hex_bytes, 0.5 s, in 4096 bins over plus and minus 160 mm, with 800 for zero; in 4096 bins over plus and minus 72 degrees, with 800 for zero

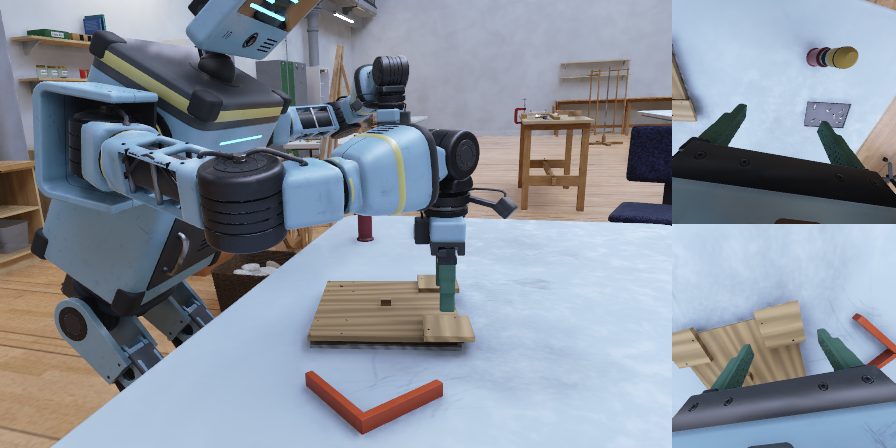R 154 292 723, 0 100 1, -14 1 -99, 90. L 133 152 1253, 0 100 0, 31 0 95, 100. Base. Camera 385, -1 24 97, 100 4 0

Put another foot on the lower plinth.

511B8A74E7F87FA95512C800800800800800800180800800800
